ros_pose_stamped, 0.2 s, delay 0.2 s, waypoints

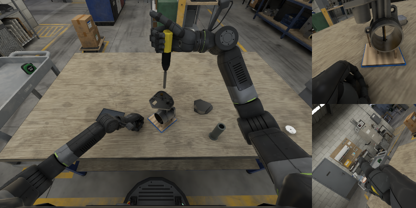R 450 16 1239, -57 82 -1, 82 57 -1, 0, tips 66 95 80, 22 47 75, 5 45 75, -12 45 75, -29 48 75. L 432 87 755, -10 -36 -93, -91 40 -6, 0, tips 19 -40 105, 20 -54 107, 7 -45 63, -10 -43 56, -22 -42 51. Base. Head 0 50. Camera 79 0 1409, 63 0 -78, 0 -100 0
right_pose: {position: {x: 0.4499, y: 0.0159, z: 1.2392}, orientation: {x: -0.331, y: -0.627, z: -0.324, w: 0.626}}
right_gripper: {position: 0.0000}
right_thumb: {thumb_x: 0.0656, thumb_y: 0.0951, thumb_z: 0.0796}
right_index: {index_x: 0.0218, index_y: 0.0466, index_z: 0.0752}
right_middle: {middle_x: 0.0048, middle_y: 0.0454, middle_z: 0.0754}
right_ring: {ring_x: -0.0116, ring_y: 0.0448, ring_z: 0.0754}
right_little: {little_x: -0.0290, little_y: 0.0477, little_z: 0.0753}
left_pose: {position: {x: 0.4317, y: 0.0874, z: 0.7551}, orientation: {x: 0.533, y: -0.824, z: 0.127, w: 0.144}}
left_gripper: {position: 0.0000}
left_thumb: {thumb_x: 0.0186, thumb_y: -0.0397, thumb_z: 0.1049}
left_index: {index_x: 0.0196, index_y: -0.0539, index_z: 0.1065}
left_middle: {middle_x: 0.0068, middle_y: -0.0449, middle_z: 0.0628}
left_ring: {ring_x: -0.0098, ring_y: -0.0427, ring_z: 0.0556}
left_little: {little_x: -0.0218, little_y: -0.0416, little_z: 0.0509}
base: {forward: 0.0000, left: 0.0000, turn_left: 0.000}
head: {pan: 0.000, tilt: 0.871}

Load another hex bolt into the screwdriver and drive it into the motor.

right_pose: {position: {x: 0.4495, y: 0.0159, z: 1.2393}, orientation: {x: -0.332, y: -0.629, z: -0.323, w: 0.624}}
right_thumb: {thumb_x: 0.0644, thumb_y: 0.0955, thumb_z: 0.0802}
right_index: {index_x: 0.0220, index_y: 0.0471, index_z: 0.0722}
right_middle: {middle_x: 0.0048, middle_y: 0.0457, middle_z: 0.0709}
right_ring: {ring_x: -0.0116, ring_y: 0.0452, ring_z: 0.0726}
right_little: {little_x: -0.0290, little_y: 0.0473, little_z: 0.0738}
left_pose: {position: {x: 0.4314, y: 0.0877, z: 0.7868}, orientation: {x: 0.533, y: -0.823, z: 0.129, w: 0.146}}
left_thumb: {thumb_x: 0.0185, thumb_y: -0.0436, thumb_z: 0.1040}
left_index: {index_x: 0.0201, index_y: -0.0500, index_z: 0.1044}
left_middle: {middle_x: 0.0068, middle_y: -0.0441, middle_z: 0.0637}
left_ring: {ring_x: -0.0099, ring_y: -0.0429, ring_z: 0.0553}
left_little: {little_x: -0.0213, little_y: -0.0414, little_z: 0.0512}
base: {forward: 0.0001, left: 0.0000, turn_left: 0.000}
head: {pan: -0.009, tilt: 0.868}
